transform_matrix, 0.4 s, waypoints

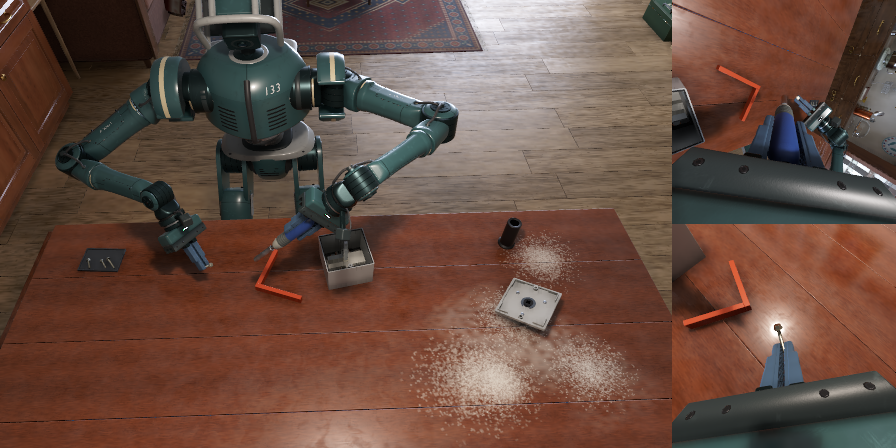R 436 -141 93, 47 43 -77, 82 -53 20, 4. L 469 114 256, 1 -71 -71, -2 -71 71, 29. Base. Camera 1176 187 1121, -64 2 -77, 4 100 -1
right matrix: 0.322 0.823 0.467 0.436 0.731 -0.530 0.429 -0.141 0.601 0.203 -0.773 0.093; gripper: 0.004
left matrix: 1.000 -0.016 0.008 0.469 -0.005 -0.706 -0.708 0.114 0.017 0.708 -0.706 0.256; gripper: 0.029
base: 0.000 0.000 0.000

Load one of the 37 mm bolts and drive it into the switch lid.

right matrix: 0.059 0.829 0.556 0.463 0.758 -0.400 0.516 -0.048 0.650 0.391 -0.652 0.111; gripper: 0.000
left matrix: 1.000 -0.016 0.008 0.469 -0.006 -0.705 -0.709 0.114 0.017 0.709 -0.705 0.257; gripper: 0.000
